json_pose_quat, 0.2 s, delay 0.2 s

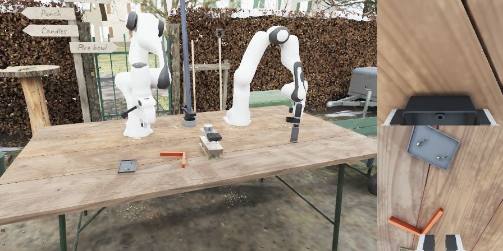R 429 -360 188, 0 0 -100, -97 -26 0, 12. L 153 767 24, 0 0 -100, 85 -52 0, 69. Camera 1521 -467 575, -90 27 -34, 29 96 0
{"right": {"position": [0.429, -0.360, 0.188], "rotation": [0.000, -0.793, 0.609, 0.001], "gripper": 0.012}, "left": {"position": [0.153, 0.767, 0.024], "rotation": [0.001, -0.873, -0.488, 0.002], "gripper": 0.069}}

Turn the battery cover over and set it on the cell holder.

{"right": {"position": [0.433, -0.325, 0.193], "rotation": [0.063, -0.833, 0.548, 0.041]}, "left": {"position": [0.169, 0.763, 0.059], "rotation": [-0.014, -0.862, -0.507, 0.010], "gripper": 0.064}}
